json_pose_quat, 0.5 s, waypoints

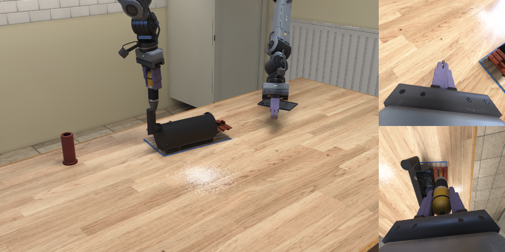R 242 -357 212, 0 12 -99, -100 0 0, 36. L 471 10 73, 48 -55 -69, -76 -65 -1, 2. Base. Camera 1435 -1183 647, -71 59 -38, 64 77 -1
{"right": {"position": [0.242, -0.357, 0.212], "rotation": [0.042, -0.706, 0.705, 0.045], "gripper": 0.036}, "left": {"position": [0.471, 0.010, 0.073], "rotation": [0.162, 0.832, -0.388, 0.362], "gripper": 0.002}, "base": [0.000, 0.000, 0.000]}

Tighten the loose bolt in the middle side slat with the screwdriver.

{"right": {"position": [0.243, -0.357, 0.210], "rotation": [0.043, -0.706, 0.705, 0.043], "gripper": 0.000}, "left": {"position": [0.471, 0.011, 0.073], "gripper": 0.000}}
